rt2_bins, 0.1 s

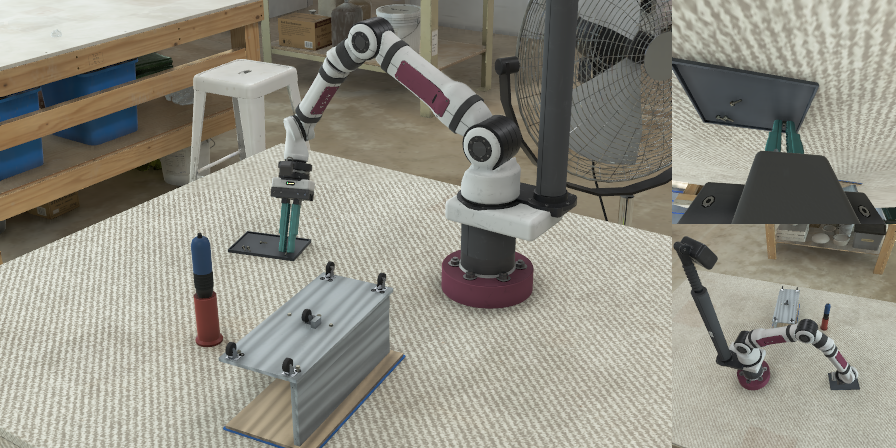R 104 -406 18, 43 17 -89, -37 93 0, 6. Camera 1475 824 887, -71 -57 -41, -61 79 -3

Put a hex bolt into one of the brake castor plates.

0 128 128 128 128 128 128 188
